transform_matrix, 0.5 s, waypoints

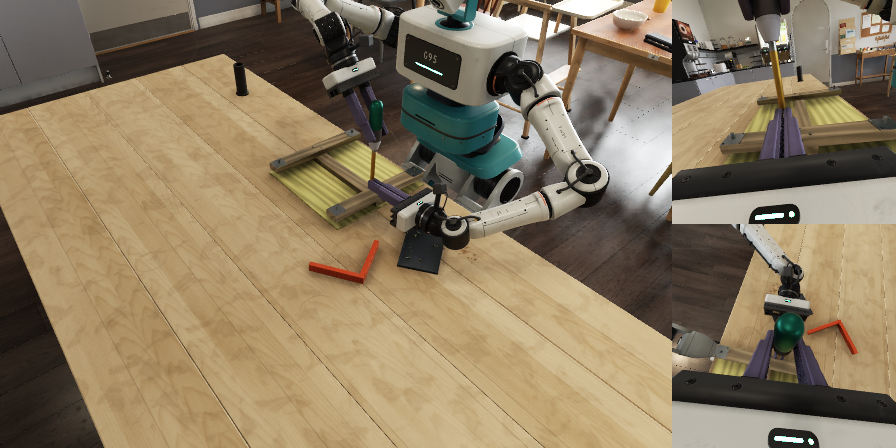R 441 123 232, -6 61 -79, 99 10 0, 32. L 441 125 84, 7 -100 -3, -100 -7 0, 2. Base. Camera 1138 889 839, -46 -61 -65, -80 60 -1
right matrix: -0.078 0.995 -0.064 0.441 0.783 0.101 0.614 0.123 0.617 -0.002 -0.787 0.232; gripper: 0.032
left matrix: 0.001 -0.998 0.069 0.441 -0.031 -0.069 -0.997 0.125 1.000 -0.001 -0.031 0.084; gripper: 0.002
base: 0.000 0.000 0.000

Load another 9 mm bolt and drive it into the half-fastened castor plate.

right matrix: -0.084 0.994 -0.064 0.439 0.785 0.106 0.611 0.125 0.614 0.001 -0.789 0.238; gripper: 0.000
left matrix: -0.001 -0.998 0.069 0.441 -0.025 -0.069 -0.997 0.125 1.000 -0.003 -0.024 0.086; gripper: 0.000
